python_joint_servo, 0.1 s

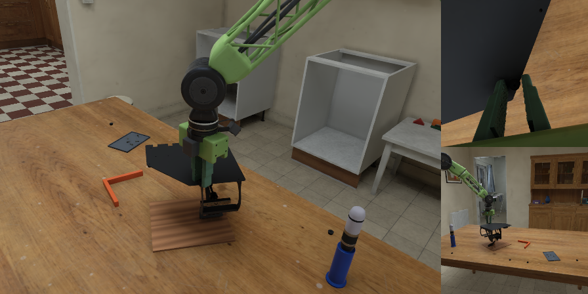R joints -14 43 93 0 43 -46, 893 213 197, 0 0 -100, -87 49 0, 23. Torso joints 651. Base. Camera 708 815 643, 20 -85 -48, -96 -26 5
arm.servo_j([-0.252, 0.758, 1.622, -0.008, 0.755, -0.801])
arm.gripper.move(0.023)
torso.move(0.651)
base.move(0.000, 0.000, 0.000)

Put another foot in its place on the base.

arm.servo_j([-0.246, 0.746, 1.614, -0.002, 0.773, -0.811])
